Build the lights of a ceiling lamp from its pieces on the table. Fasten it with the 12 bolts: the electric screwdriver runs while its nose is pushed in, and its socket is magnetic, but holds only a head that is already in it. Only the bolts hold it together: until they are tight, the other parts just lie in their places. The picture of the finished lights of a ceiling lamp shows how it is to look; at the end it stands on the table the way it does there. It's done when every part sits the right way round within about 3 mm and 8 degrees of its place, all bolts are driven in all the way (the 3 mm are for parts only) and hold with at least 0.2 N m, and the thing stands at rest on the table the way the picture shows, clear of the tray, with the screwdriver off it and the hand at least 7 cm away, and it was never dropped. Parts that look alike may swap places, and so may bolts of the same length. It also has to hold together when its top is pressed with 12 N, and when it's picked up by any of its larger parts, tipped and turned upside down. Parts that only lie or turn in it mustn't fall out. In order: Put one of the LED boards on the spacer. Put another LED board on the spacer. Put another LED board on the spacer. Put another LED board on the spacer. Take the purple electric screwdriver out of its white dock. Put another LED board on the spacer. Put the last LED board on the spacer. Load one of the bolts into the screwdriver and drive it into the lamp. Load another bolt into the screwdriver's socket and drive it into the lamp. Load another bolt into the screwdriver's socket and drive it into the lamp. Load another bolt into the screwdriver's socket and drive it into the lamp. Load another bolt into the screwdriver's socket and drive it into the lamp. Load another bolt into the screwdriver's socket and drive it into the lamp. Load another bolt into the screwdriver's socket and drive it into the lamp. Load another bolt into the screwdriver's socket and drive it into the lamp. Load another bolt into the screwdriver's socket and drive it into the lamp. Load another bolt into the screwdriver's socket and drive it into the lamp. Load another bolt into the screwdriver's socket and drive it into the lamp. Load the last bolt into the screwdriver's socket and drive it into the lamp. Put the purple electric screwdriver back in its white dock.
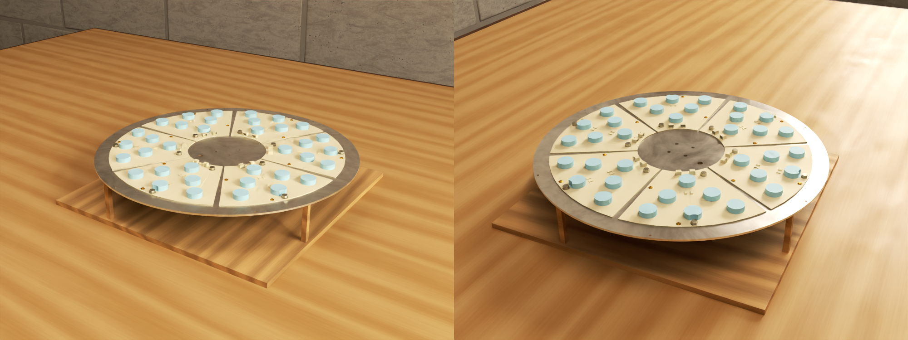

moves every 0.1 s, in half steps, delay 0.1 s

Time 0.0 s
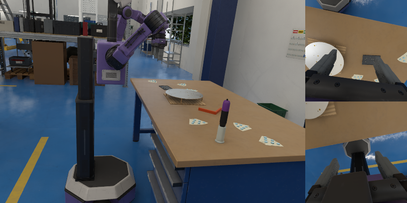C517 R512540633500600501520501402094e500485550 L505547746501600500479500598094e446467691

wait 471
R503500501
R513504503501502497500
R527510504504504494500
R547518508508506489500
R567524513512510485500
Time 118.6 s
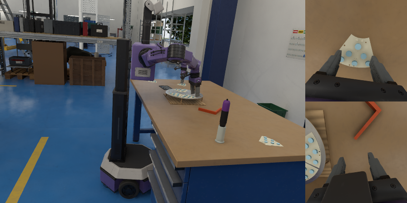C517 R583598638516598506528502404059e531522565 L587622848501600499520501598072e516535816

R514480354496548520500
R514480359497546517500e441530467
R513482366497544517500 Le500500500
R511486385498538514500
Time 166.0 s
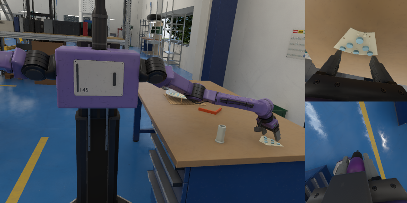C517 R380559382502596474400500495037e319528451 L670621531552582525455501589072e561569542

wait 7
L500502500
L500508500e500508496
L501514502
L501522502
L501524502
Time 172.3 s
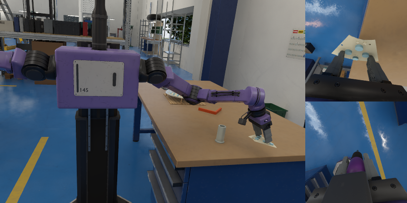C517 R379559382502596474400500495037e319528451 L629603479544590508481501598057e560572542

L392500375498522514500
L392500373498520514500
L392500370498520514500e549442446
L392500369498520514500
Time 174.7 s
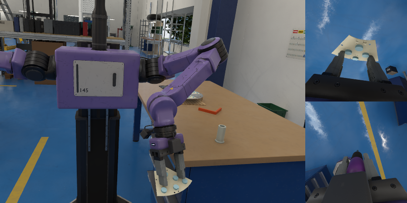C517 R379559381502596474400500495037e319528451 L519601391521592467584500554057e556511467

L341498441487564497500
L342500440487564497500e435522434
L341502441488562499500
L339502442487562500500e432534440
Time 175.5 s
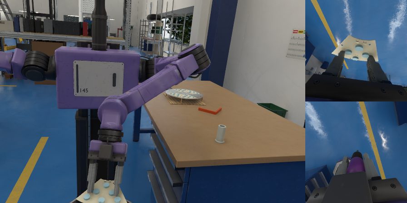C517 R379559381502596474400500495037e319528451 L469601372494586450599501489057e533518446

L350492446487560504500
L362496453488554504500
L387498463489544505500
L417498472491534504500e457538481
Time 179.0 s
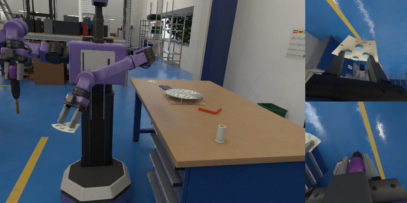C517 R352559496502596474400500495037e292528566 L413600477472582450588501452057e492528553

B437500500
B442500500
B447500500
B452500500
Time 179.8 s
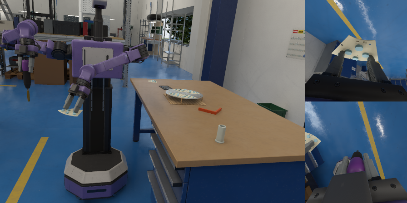C517 R342559539502596474400500495037e282528608 L403600519472582449588501452057e482528595

B487500500
hold
hold
hold
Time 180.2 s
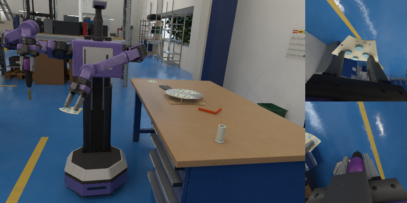C517 R340559544502596474400500495037e280528614 L402600525472582449588501452057e481528601

hold
hold
hold
hold
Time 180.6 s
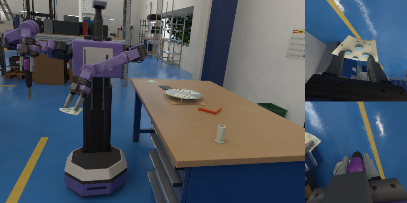C517 R341559544502596474400500495037e280528614 L402600524472582450588501452057e481528601

hold
hold
hold
hold
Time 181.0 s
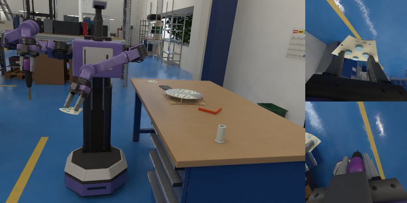C517 R341559544502596474400500495037e280528614 L402600524472582450588501452057e481528601

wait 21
R503496501 L503500501 B500500504
R510496497500498500500 L512500501500498500500 B500500511
R522496491500496500500 L525500501500496500500 B500500520
R536498487500492500500 L541498502500492500500 B500500529
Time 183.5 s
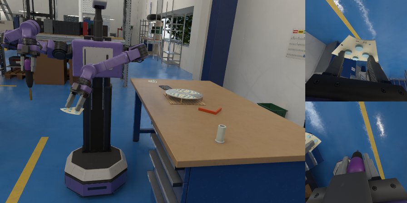C517 R343559543502596474400501493037e281528612 L405600524473582449589501454057e482528602

R547496483500490500500 L553498503500490500500 B500500537
R552496483500490500500 L556498505500490500500 B500500545
R553496485500490500500 L555498508500490500500e537492515 B500500552
R550496488498490501500 L555500511500490500500 B500500559
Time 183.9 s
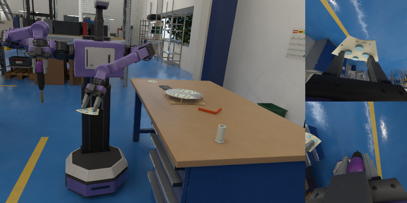C517 R368559534507597475403501476037e295522593 L432600527482582445596501471057e495526615

R547496492498490501500 L551500512500490500500 B500500565
R547496495500490500500 L547500514500490500500 B500500571
R544496498500492500500 L544498516500492500500 B500500576
R540496500500492500500 L538498517500492500500 B500500580
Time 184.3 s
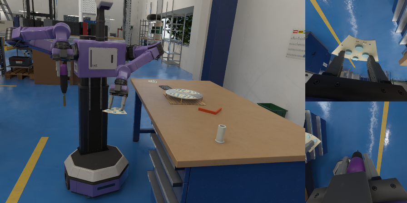C517 R403559530512597477412500453037e317518571 L466600539496582442600501495057e509525638

R535496503499492498500 L533498517500492500500 B500500583
R530496505e521494489 L527500518e517500516 B500500587
R525496505499494498500 L524498517500494500500 B500500589
R521496507 L517498516 B500500590
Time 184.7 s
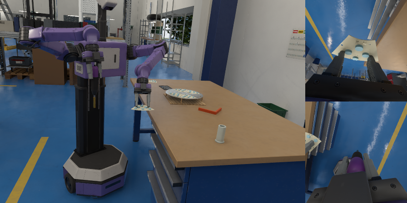C517 R442559536519597482428501431037e348516553 L501600561512582444598501522057e517524667

R514498506500496500500 L513498513500496500500 B500500590
R510496506 L507498510 B500500591
B500500590
R499496503 L498498501 B500500587
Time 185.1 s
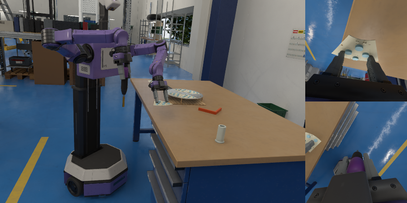C517 R477559551523597487449501414037e382515543 L527600591526582449588501547057e515524698

R493496499 L496498496500502500500 B500500584
R487498493500502500500 L493498490 B500500580
R483498488500504500500 L490498485500504500500 B500500576
R481498485500506500500 L487500479500504500500 B500500571
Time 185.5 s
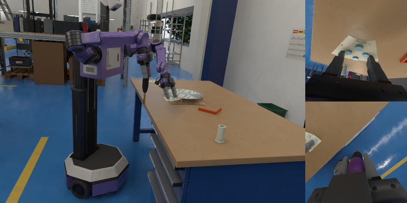C517 R499559568525597492467501406037e404516542 L541600617536582455577501563057e509524717

R478496482500506500500 L487500473500506500500 B500500565
R476496479500506500500 L487500469499506498500 B500500558
R473496473500508500500 L488498463499508498500 B500500551
R471498470500508500500 L488498459500508500500e502512472 B500500544
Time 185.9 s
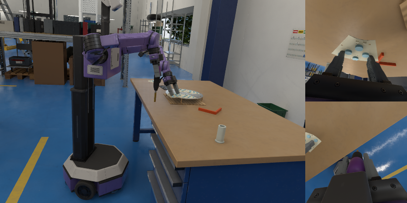C517 R514559584526597496481501402037e426517543 L547600638542582461567501574057e500524733

R470496466500510500500 L487498455500508500500 B500500537
R469498464500510500500 L487500453500510500500 B500500529
R467498461500510500500 L487498448500510500500 B500500520
R466496459500510500500 L487498446500512500500 B500500511
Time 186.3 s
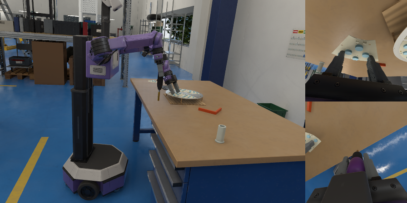C517 R519559590526597497486501401037e436520544 L549600646544582463563501578057e493525739

R465496457500510500500 L486498445500510500500 B503500506
R471498465 L488500454499508498500 B512500510
R487498484 L495500478 B527500520
R513502512498498501500 L509504513500498500500e501504511 B542501533
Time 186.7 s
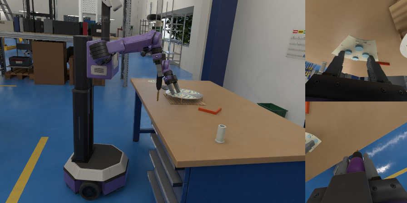C517 R520559587527596497485501401037e440526543 L552599643544581462564500577057e496527736

R535502534498494501500 L519506542499494503500 B554502542
R541502546498490501500 L518506558499490503500 B561503548
R531496545500490500500 L509500554498490501500 B564503549
R516494532500492500500 L500498536500492500500 B561503548
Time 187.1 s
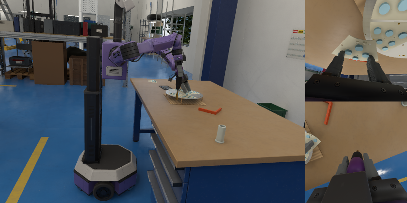C517 R553560606526597500499500400037e471523549 L576601666548582469553501585057e506527748

R503494514 L497498517 B555502542
R494496496500500500500 L496498497502500499500 B545502534
R485496479500504500500 L495496478502504499500 B532501524
R477494462500508500500 L495494458502508499500 B516500513
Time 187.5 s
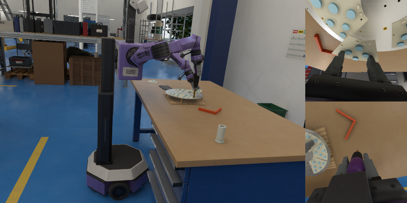C517 R582560627525597503512500401037e510520561 L597601689552582476541501591057e518526763

R470492453501510497500 L493494445499510498500 B504500509
R471492461501508497500 L493492454 B499500517
R486494485501504497500 L494494483499504498500e502508495 B499500526
R504498512498500501500 L502500513500500500500 B500500523
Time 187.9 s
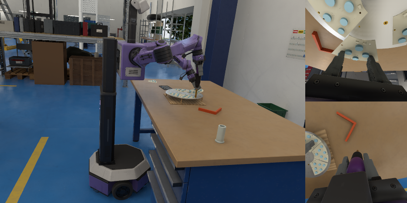C517 R583559627527596504512501401037e517525562 L598600689553582476541500591057e518526763

R506500513498500501500 L504504512
R495498489500504500500 L503500487500504500500
R484496463502506499500 L498496461500506500500
R482496460502506499500 L498496456
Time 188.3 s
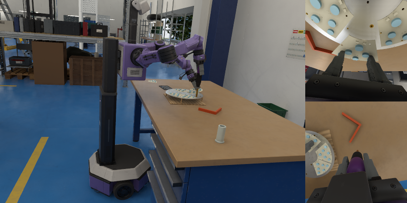C517 R585559630526596504513500401037e519526563 L598600693553582476540501592057e516527765

R489498474 L501500470500504500500
R496498491 L503502487
R497498499498502501500
R498496501 L499498498
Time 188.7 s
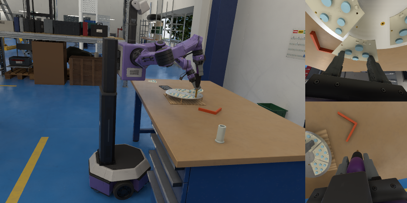C517 R583559627526596503512500401037e517528562 L599600689552582476541501591057e517527762

hold
hold
hold
hold
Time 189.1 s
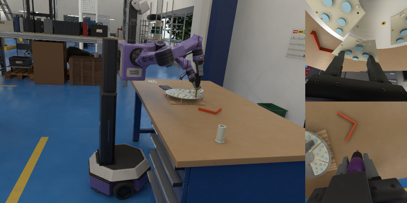C517 R583559626526597503511500401037e517528562 L599600689552582476541501591057e517527762

hold
hold
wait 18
L499500503
L496504511500498500500
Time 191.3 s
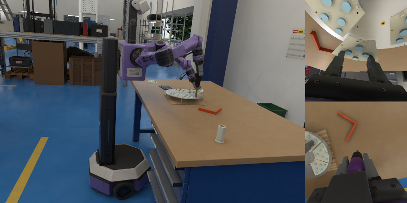C517 R583559626526597503511500401037e517528562 L599600689552582475541501591057e517527762

L496514522500496500500
L493530539500492500500
L494544546500492500500
L496554540498492501500
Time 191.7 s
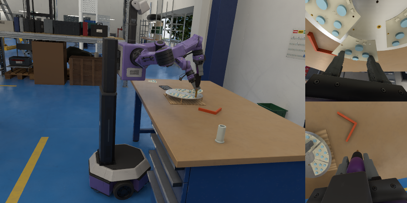C517 R583559626526597503511500401037e517528562 L598603692553582477539501592057e517527763

L497550526e501526511
L499540512
L498526505
hold
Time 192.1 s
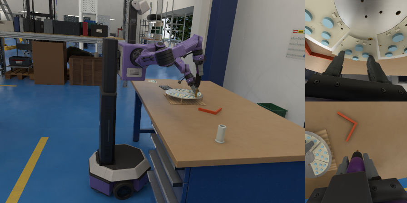C517 R583559627526597503511500401037e517528562 L598610696553582478537502593057e517530765

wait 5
L500498500
hold
hold
hold
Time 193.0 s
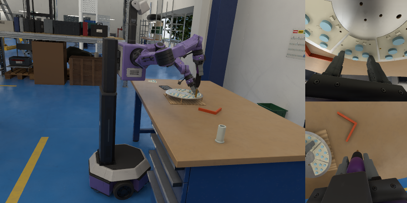C517 R583559626526597503511500401037e517528562 L598611696553582478537502593057e517531765

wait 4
L498502501
L498504501502502499500
L499506503
L500506500
L500506500500500500500
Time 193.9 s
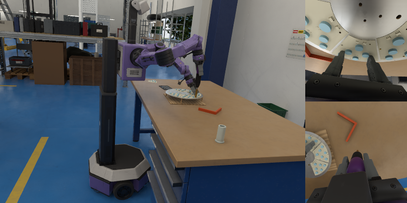C517 R583559626526597503511500401037e517528562 L598612696553582478537501593057e517532765

L500506500
hold
L498504501
L498502501
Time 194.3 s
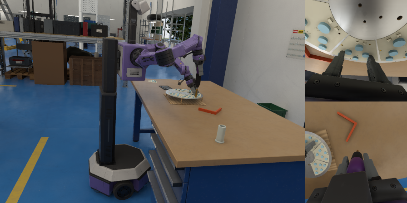C517 R583559626526597503511500401037e517528562 L598613696553582478537501593057e517532765

hold
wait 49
L498502501500500500514
L498502501500500500509
hold
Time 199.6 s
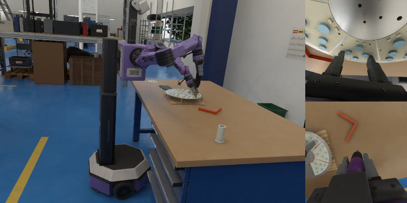C517 R583559626526597503511500401037e517528562 L598613696553582478537501593071e517532765

hold
L500496500
L499484498
L496470506500500500506
L485456528501498502500
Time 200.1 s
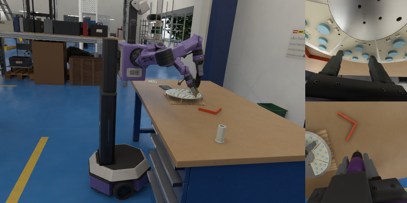C517 R583559626526597503511500401037e517528562 L598613696553582478537501593066e517532765

L471454557503494505500e475462553
L451470594503490510500
L437488619504488513500
L427504635504488513500e440476599
